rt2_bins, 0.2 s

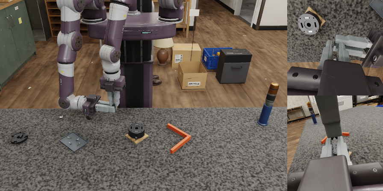R 401 -87 144, 27 96 0, 96 -27 -1, 13. L 408 -77 177, 0 1 -100, -27 -96 -1, 15. Base. Camera 1277 28 748, -85 2 -53, 2 100 0

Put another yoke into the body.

0 128 128 128 128 128 128 255 128 128 127 128 128 128 214 128 128 128
